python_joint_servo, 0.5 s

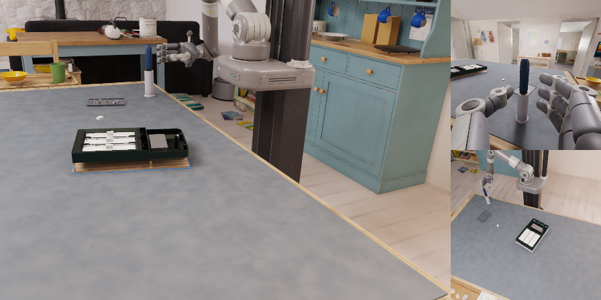R joints 86 56 -13 103 19 137 -126, 257 -424 169, 94 35 -2, 35 -94 0, 48, tips 0 -37 176, 30 34 178, 0 35 177, -30 34 178. Torso joints 704. Base. Camera 809 1403 490, -40 -84 -37, -91 41 5
arm.servo_j([1.497, 0.972, -0.233, 1.797, 0.325, 2.395, -2.193])
arm.gripper.move(0.048)
arm.move_thumb(0.000, -0.037, 0.176)
arm.move_index(0.030, 0.034, 0.178)
arm.move_middle(0.000, 0.035, 0.177)
arm.move_ring(-0.030, 0.034, 0.178)
torso.move(0.704)
base.move(0.000, 0.000, 0.000)

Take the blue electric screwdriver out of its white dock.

arm.servo_j([1.384, 0.966, -0.271, 1.854, 0.415, 2.362, -2.199])
arm.gripper.move(0.041)
arm.move_thumb(0.000, -0.035, 0.176)
arm.move_index(0.030, 0.033, 0.179)
arm.move_middle(0.000, 0.034, 0.178)
arm.move_ring(-0.030, 0.033, 0.179)
